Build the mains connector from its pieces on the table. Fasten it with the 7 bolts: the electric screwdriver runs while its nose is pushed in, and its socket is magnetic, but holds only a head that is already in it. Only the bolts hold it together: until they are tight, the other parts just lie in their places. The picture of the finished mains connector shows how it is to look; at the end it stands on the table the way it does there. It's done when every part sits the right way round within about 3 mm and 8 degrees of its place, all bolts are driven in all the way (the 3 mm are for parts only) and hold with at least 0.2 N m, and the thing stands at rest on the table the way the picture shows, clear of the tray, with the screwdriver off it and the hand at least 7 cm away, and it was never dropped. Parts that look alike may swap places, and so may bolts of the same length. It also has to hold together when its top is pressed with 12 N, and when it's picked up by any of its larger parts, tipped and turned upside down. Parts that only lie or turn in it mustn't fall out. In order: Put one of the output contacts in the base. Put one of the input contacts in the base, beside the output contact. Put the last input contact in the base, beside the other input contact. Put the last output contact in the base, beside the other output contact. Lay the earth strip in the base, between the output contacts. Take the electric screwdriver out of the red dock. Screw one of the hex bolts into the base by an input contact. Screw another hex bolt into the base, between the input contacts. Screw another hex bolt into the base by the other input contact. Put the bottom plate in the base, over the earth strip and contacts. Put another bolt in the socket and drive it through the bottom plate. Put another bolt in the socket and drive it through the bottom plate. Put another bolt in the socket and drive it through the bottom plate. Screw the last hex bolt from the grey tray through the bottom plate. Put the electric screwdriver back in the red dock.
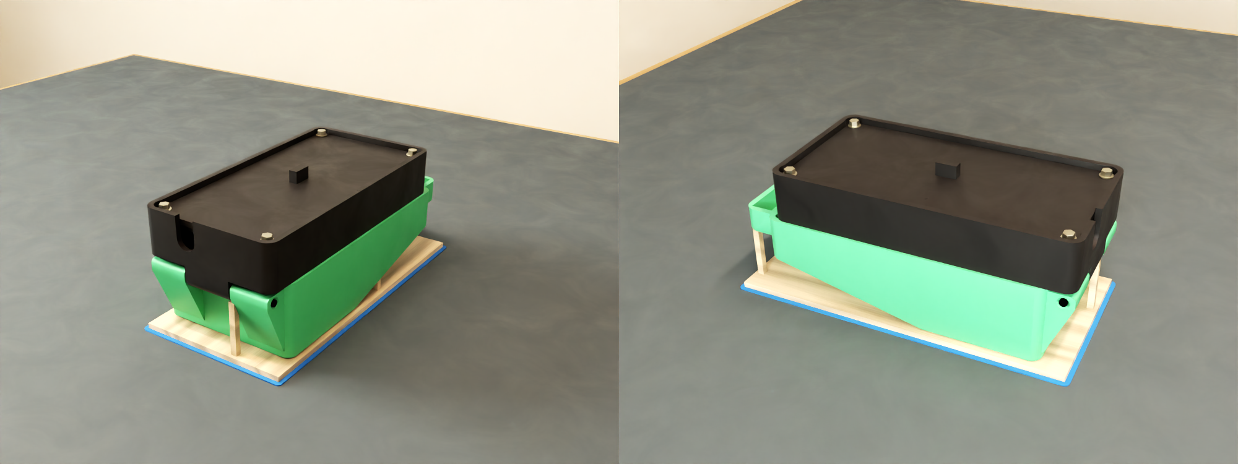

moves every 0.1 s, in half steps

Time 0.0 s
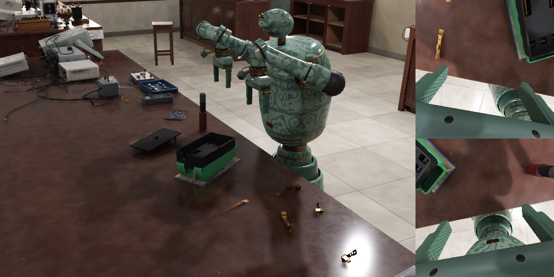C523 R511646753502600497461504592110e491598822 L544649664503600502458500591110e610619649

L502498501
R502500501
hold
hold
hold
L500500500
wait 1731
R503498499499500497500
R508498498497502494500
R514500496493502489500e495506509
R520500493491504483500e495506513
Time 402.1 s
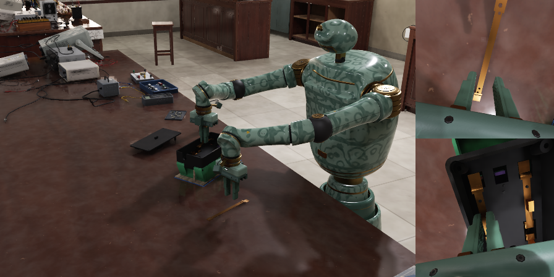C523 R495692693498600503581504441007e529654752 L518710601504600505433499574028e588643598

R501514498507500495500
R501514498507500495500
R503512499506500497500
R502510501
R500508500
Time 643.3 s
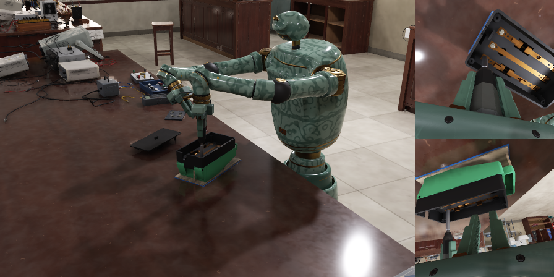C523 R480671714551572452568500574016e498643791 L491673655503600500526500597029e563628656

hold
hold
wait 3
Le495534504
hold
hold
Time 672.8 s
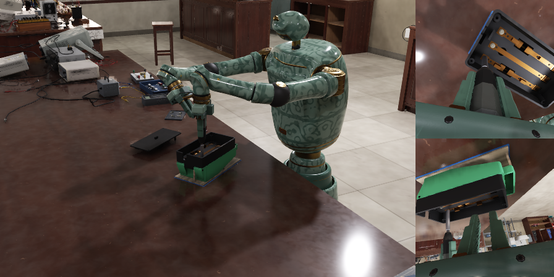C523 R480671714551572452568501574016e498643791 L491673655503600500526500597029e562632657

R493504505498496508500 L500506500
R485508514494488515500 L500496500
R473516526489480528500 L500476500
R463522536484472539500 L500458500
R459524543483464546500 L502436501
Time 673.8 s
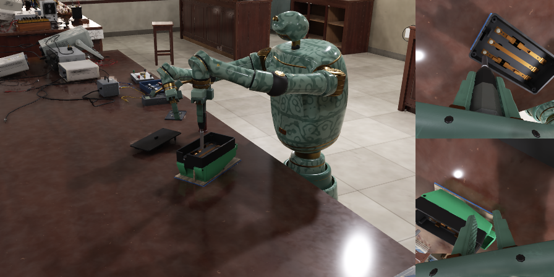C523 R459682731521587455500546589026e497650805 L491658655503600500526499597029e560622660

R455524546498456547500e506528526
R455524546500456548500
R454524545503456548500
R453524547506456545500
R453524547509454544500
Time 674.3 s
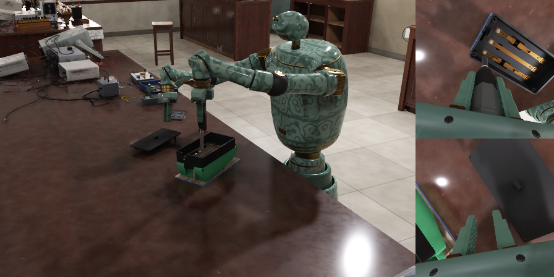C523 R446687743499592461447533578026e498657813 L491658655503600500526499597029e560622660

R455524546510454543500
R457526540511458541500
R462528531510466535500
R471530518508476523500
R483532506506486513500
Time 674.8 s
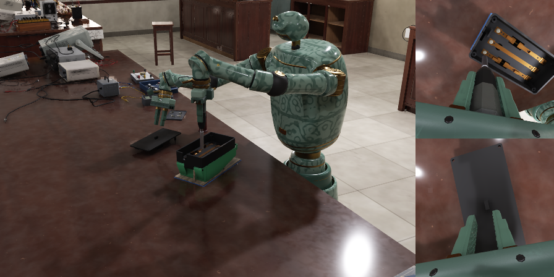C523 R437695750484593466419507558026e500662818 L491658655503600500526499597029e560622660

R492522498
R498512496
hold
L502496501
hold
R502500501499500502500
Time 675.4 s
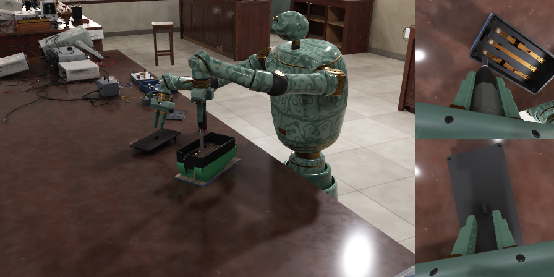C523 R436697749483593467418505557026e500663817 L491658655503600500526499597029e560622660

hold
hold
hold
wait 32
R500502500
R499508497
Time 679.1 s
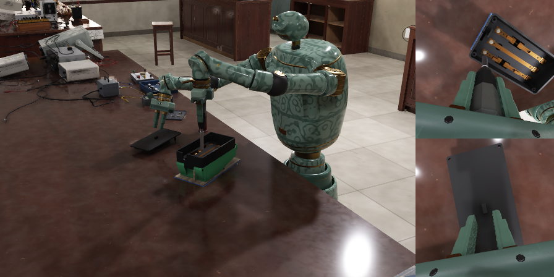C523 R436698749482592466418505557026e500663817 L491658655503600500526499597029e560622660

R499516495
R497524494
R498526492
R497526494
R497522494
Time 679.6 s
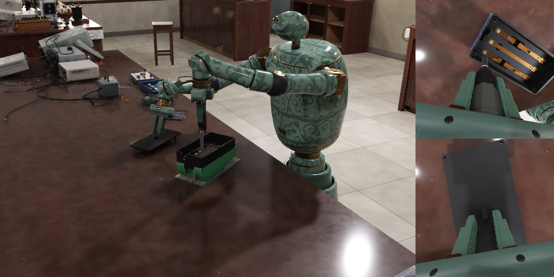C523 R435704747482592466418505557026e501665814 L491658655503600500526499597029e560622660

R497520494
R498514496
R499508497
hold
R500500500
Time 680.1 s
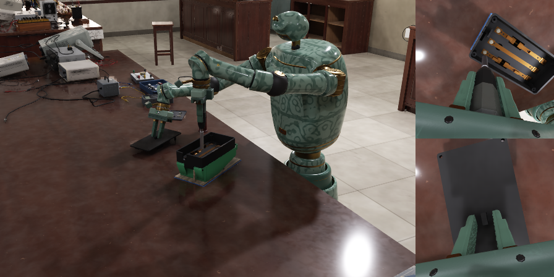C523 R434708746482592466418505557026e501666812 L491658655503600500526499597029e560622660

R500500500499500502474
hold
hold
hold
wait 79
R502496501
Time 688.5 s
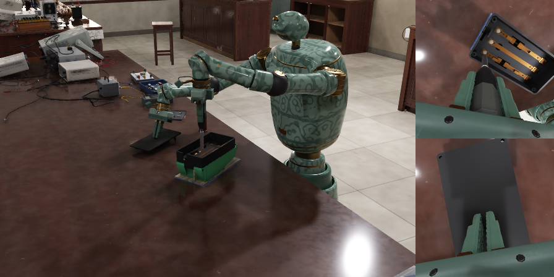C523 R434708746482592466418505557007e502666812 L491658655503600500526499597029e560622660

R502488501 L513492498
R502478501 L527484497
R504460498 L553478491
R507446492 L576478488
R518440476 L591490485
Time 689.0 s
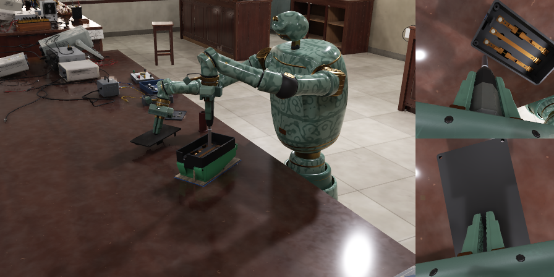C523 R434703746482592466418505557007e500664812 L499655654502600499526500597029e570622649

R528442459 L600506486
R542448439 L595520487
R550452425 L584532490
R553454420497500501500 L559530494
R551456419 L534518497
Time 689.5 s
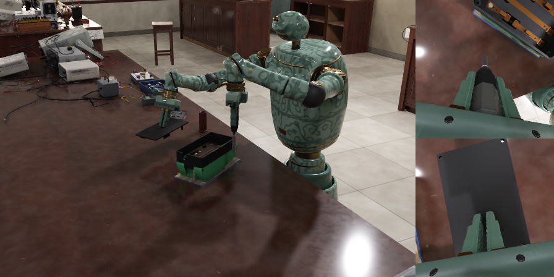C523 R446687728481592466418505557007e499660804 L523660650502600500526500597029e590626634

R550456420497498501500 L516506500
R553456420
R554454418497498501500 L502498501
R554454418
R549460427497500501500
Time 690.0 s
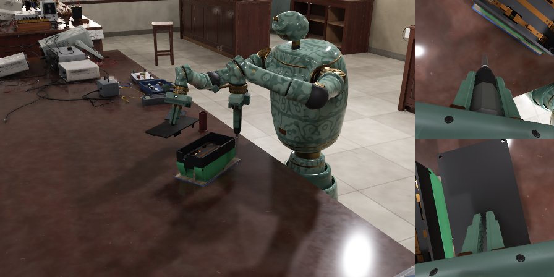C523 R459676706481591464417505556007e501653788 L525662650503600500526499597029e592626633

R542464439497500501500
R527476460
R515486481
R506492494
R503496499
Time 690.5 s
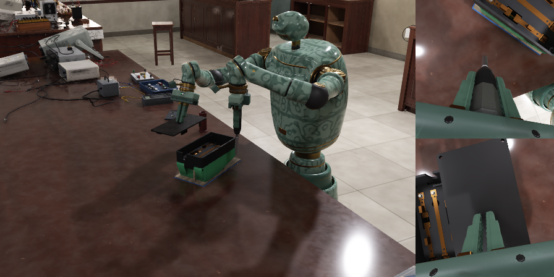C523 R466671697481591463417505556007e504649780 L525662650503600500526499597029e592626633

hold
hold
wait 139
R505498499
R517498491
R534500480501500503500
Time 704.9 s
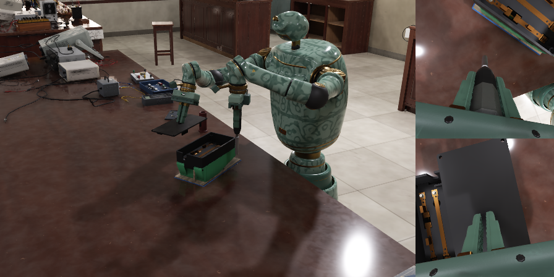C523 R467671696481591463417505556007e504649779 L525662650503600500526499597029e592626633

R552500470502500504500
R567500460505500503500
R571500456505500503500
R570500457502500504500
R568502458502500504500
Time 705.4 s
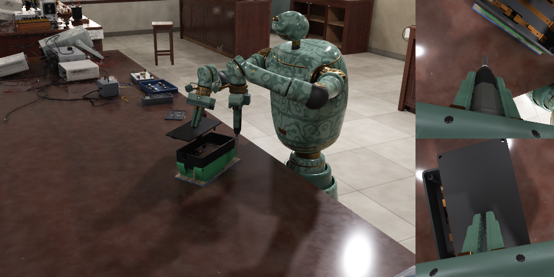C523 R484672685478592466417501556007e509649771 L525662650503600500526499597029e592626633

R562508464503500502500
R547516474
R531528483502500501500
R513536494
R503538499
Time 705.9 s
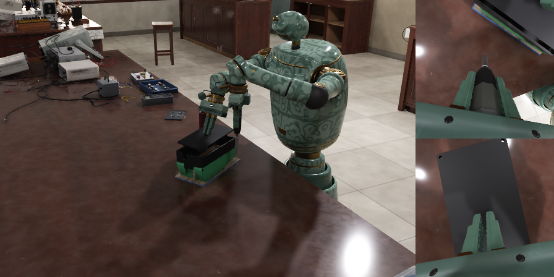C523 R494678679476592469418498557007e514651765 L525662650503600500526499597029e592626633

R499528502
R501520503
R502512501
R503508499
hold
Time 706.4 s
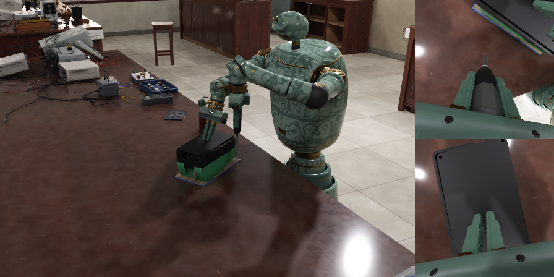C523 R494684678476592469418498557007e515654765 L525662650503600500526499597029e592626633

R502498497
R503496495
R502498497497500501500
R501504498494500499500
R502508501491500495500
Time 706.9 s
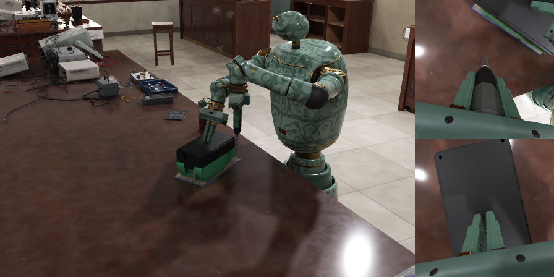C523 R494685677476592468418499557007e515655765 L525662650503600500526499597029e592626633

R501510503491500495500
R501510503493500496500
R501506503
R501502503498500499500
hold
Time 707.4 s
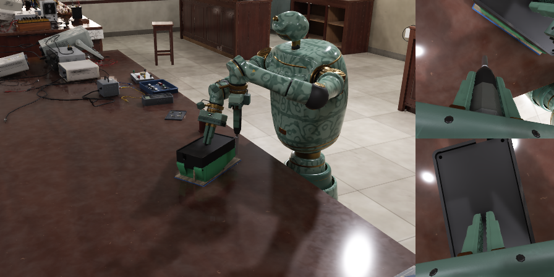C523 R494688678480590462418505557007e514658768 L525662650503600500526499597029e592626633

hold
hold
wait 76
L502492501
L502480501
L502466501
